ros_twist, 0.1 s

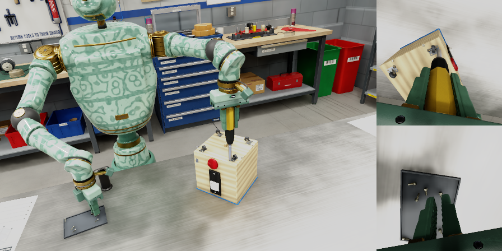R 524 -146 49, 0 0 -100, 87 49 0, 9. L 592 345 317, -1 0 -100, 0 -100 0, 28. Base. Camera 1318 51 730, -87 19 -46, 26 96 -9

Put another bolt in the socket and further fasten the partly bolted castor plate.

right_twist: {linear: {x: 0.004, y: -0.006, z: -0.011}, angular: {x: 0.00, y: 0.00, z: 0.00}}
right_gripper: {position: 0.010}
left_twist: {linear: {x: 0.000, y: 0.000, z: 0.000}, angular: {x: 0.00, y: 0.00, z: 0.00}}
left_gripper: {position: 0.000}
cmd_vel: {linear: {x: 0.000, y: 0.000}, angular: {z: 0.00}}
